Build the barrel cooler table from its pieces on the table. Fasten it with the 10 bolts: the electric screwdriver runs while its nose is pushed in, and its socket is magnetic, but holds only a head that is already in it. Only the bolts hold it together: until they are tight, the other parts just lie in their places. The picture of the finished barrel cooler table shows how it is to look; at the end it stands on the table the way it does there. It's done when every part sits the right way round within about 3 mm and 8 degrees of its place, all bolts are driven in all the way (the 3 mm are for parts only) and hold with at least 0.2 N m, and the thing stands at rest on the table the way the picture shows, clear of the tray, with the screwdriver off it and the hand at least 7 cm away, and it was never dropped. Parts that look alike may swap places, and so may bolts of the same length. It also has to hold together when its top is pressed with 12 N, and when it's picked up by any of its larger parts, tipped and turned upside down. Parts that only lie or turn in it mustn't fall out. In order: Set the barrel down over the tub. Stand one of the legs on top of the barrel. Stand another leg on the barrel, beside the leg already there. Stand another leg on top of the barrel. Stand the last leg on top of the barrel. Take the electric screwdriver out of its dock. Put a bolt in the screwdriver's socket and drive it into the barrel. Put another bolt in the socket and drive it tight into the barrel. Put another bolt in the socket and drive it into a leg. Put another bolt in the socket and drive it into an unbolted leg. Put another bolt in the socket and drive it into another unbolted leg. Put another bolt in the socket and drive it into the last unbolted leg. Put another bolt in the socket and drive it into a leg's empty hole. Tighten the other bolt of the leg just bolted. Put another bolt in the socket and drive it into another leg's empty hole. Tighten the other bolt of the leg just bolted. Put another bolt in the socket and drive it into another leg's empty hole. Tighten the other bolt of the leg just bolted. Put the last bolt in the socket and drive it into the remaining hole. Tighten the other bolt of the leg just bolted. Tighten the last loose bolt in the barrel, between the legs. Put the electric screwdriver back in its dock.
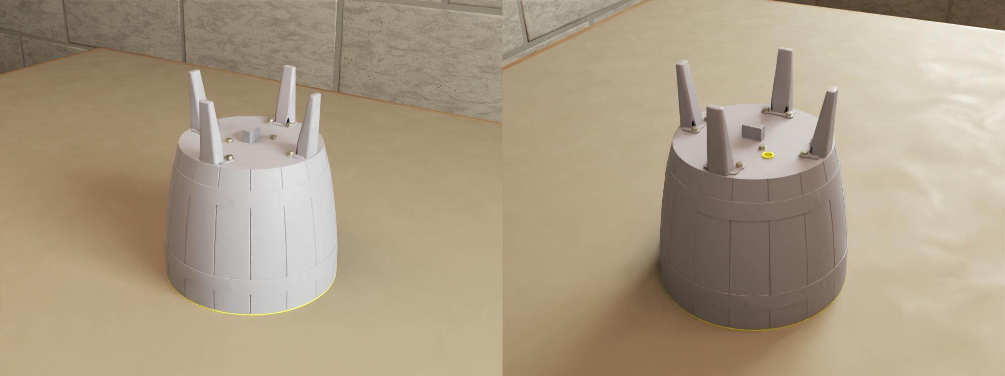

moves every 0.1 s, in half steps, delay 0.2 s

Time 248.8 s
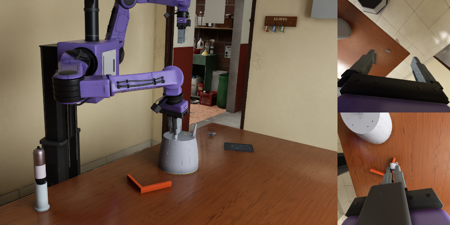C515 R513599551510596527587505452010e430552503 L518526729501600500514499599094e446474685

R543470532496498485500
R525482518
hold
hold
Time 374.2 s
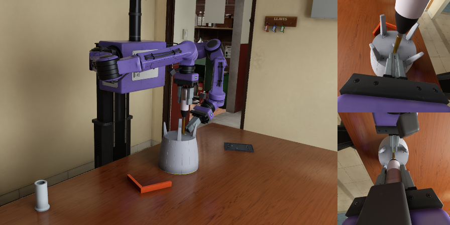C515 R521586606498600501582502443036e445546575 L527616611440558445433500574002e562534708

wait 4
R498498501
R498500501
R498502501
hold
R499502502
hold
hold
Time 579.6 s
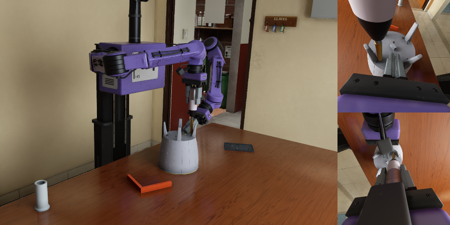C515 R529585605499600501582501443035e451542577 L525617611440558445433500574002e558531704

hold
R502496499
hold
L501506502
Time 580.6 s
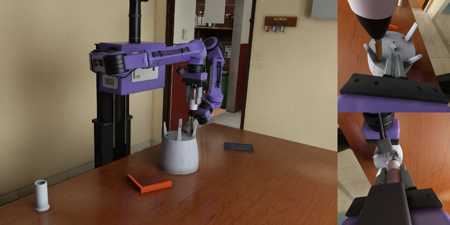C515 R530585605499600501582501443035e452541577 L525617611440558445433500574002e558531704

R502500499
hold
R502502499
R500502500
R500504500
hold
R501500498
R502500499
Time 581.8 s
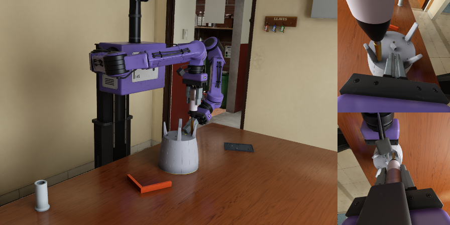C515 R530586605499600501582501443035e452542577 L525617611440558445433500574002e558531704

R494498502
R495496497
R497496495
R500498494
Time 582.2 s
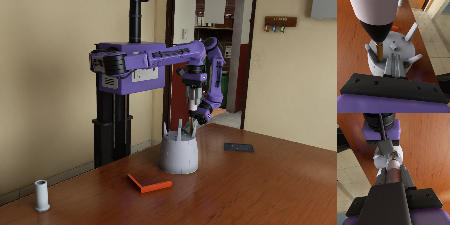C515 R529586605499600501582501443035e452542577 L525617611440558445433500574002e558531704

R502498493
R507498496
R508498498
R507498502
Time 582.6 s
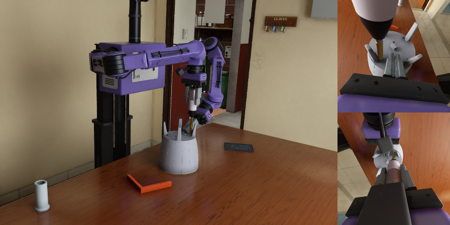C515 R529585605499600501582501443035e451542577 L525617611440558445433500574002e559531704

R503498503
R499498504
hold
R498500501
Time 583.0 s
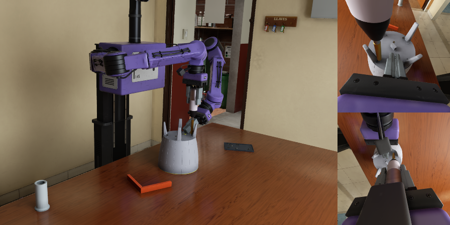C515 R530585605499600501582502443035e452542578 L525617611440558445433500574002e558531704

hold
hold
hold
hold
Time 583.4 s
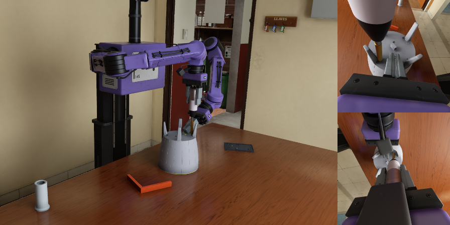C515 R530586605499600501582501443035e452542577 L525617611440558445433500574002e559531704

hold
hold
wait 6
R500500500
hold
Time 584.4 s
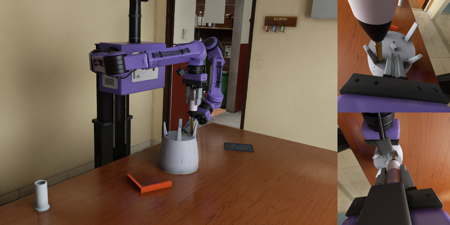C515 R530586605499600501582501443035e452542577 L525617611440558445433500574002e559531704

R500502500
hold
R498502501
R500502500
R500502500
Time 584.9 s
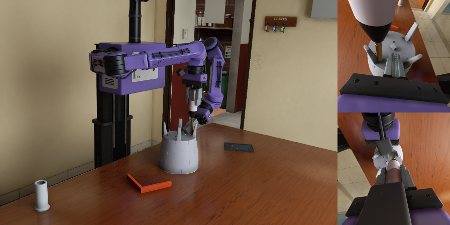C515 R530586605499600501582501443035e452542577 L525617611440558445433500574002e559531704

R500504500
hold
R499504502
R497504503
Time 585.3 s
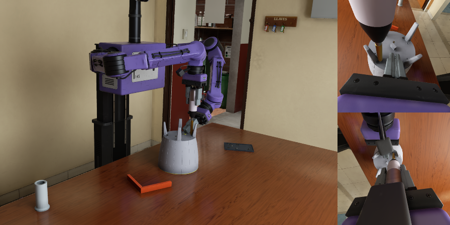C515 R530586605499600500582501443035e452542577 L525617611440558445433500574002e558531704

hold
R495502503
R495502503
R497502503
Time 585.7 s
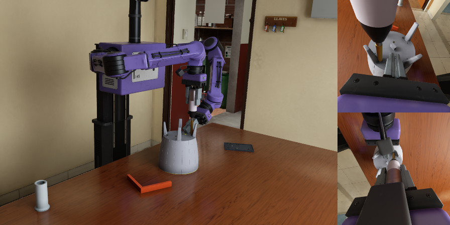C515 R529586605500600500582500443035e451542577 L525617611440558445433500574002e558531704

R500502500
R502502499
R503502497
hold
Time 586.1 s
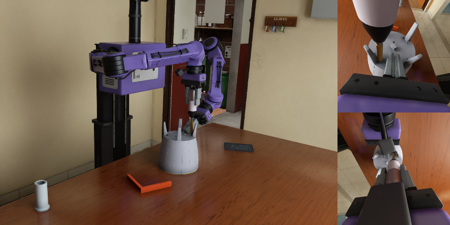C515 R529586606500600499582500443035e451542577 L525617611440558445433500574002e559531704

hold
hold
hold
hold
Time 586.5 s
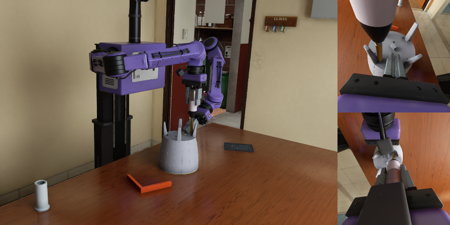C515 R529586605499600500582501443035e451542577 L525617611440558445433500574002e558531704

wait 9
R502504499
hold
R502508499
R502508499
R502510499
hold
hold
hold
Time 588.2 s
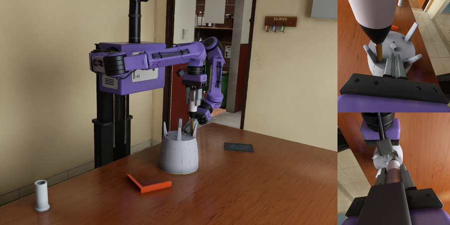C515 R530587605499600500582501443035e452542577 L525617611440558445433500574002e558531704

hold
hold
hold
hold
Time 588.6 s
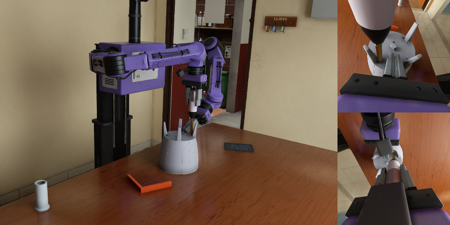C515 R530587605499600500582501443035e452542577 L525617611440558445433500574002e558531704

hold
hold
hold
hold
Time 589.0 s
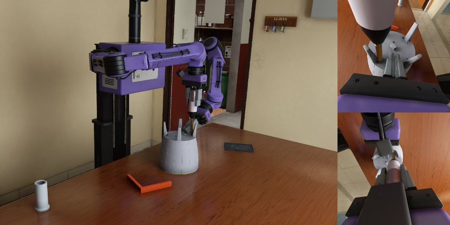C515 R530587605499600500582501443035e452542577 L525617611440558445433500574002e558531704

hold
R501502498
R501500498
hold
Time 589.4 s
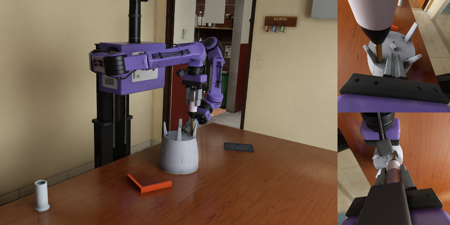C515 R530587605499600500582501443035e452542577 L525617611440558445433500574002e558531704

R501500498
hold
hold
hold
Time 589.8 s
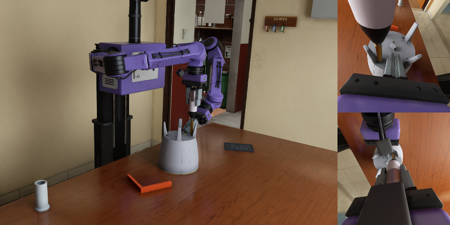C515 R530587605499600501582501443035e452542577 L525617611440558445433500574002e558531704

hold
hold
hold
hold
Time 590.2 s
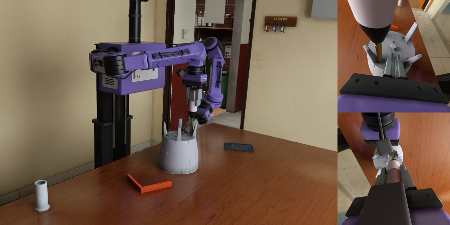C515 R530587605499600501582501443035e452542577 L525617611440558445433500574002e558531704

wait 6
R500500500
hold
R500498500
R499496498
R500492500
R500488500
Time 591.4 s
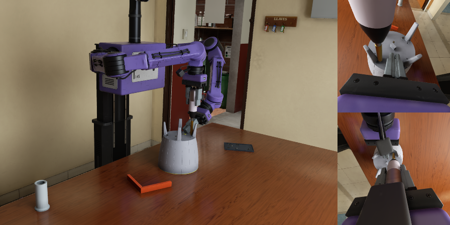C515 R530587605499600501582501443035e452542577 L525617611439558445433500574002e558531704

R500482500
hold
R502490499
hold
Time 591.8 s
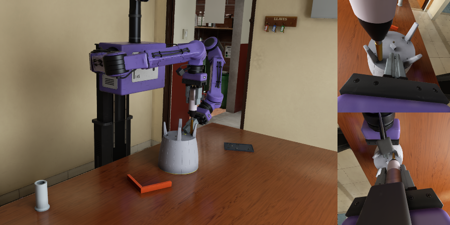C515 R529585605499600501582501443035e452541577 L525617611439558445433500574002e558531704

hold
hold
hold
hold
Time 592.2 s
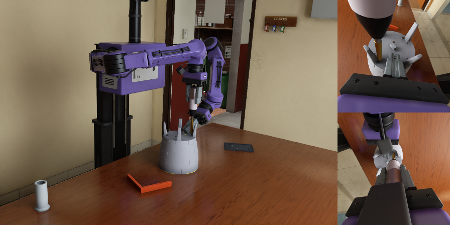C515 R530584605499600501582501443035e452541577 L525617611439558445433500574002e558531704

hold
hold
hold
hold
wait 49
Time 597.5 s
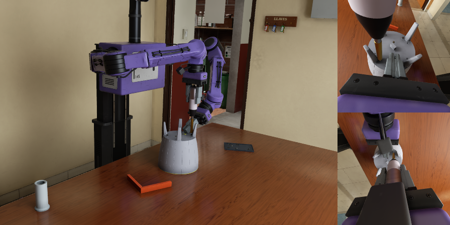C515 R530584605499600501582501443035e452541577 L525617611439558445433500574002e558531704

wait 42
R500494500 L502504501
R496474501 L511486510
R495448503 L524466521
R497418513 L546450542
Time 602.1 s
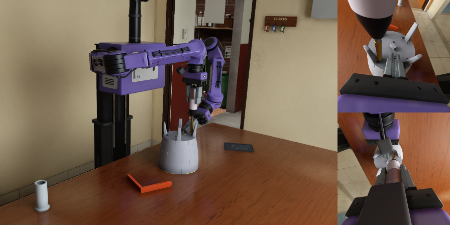C515 R530584605499600501582501443035e452541577 L525617611439558445433500574002e558531704

R505400528 L564448562499498498500
R529414555 L571472574498488494500
R553440577 L572500576496478491507
R574466592 L562534571495468487500
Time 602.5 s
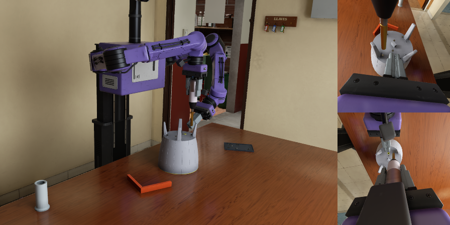C515 R530572607499600501582502443035e454533580 L532610617440558445432501574002e561524713

R581476599 L554554564492462484500
R576480594 L547568562494458479500
R566482586 L543570561495458474500
R552486571 L543568561500462469500
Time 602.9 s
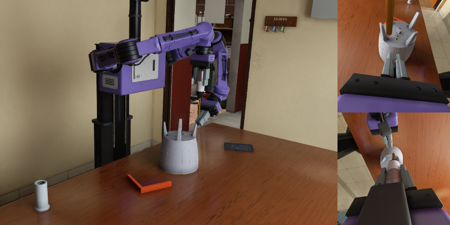C515 R539566619498600501582502443035e465530587 L541613627453560435423507563008e565525724

R539488556 L547566560505466466500
R526494535 L549560560511470462500
R513498519 L548556556514474459500e504540548
R504502507e507508504 L547548554518478458500
